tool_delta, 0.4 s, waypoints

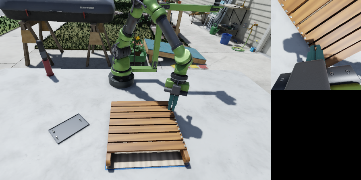R 183 447 484, -8 96 -25, -95 0 32, 6. Camera 551, 3 60 80, 100 -5 0

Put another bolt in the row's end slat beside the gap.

R481483519502502496494
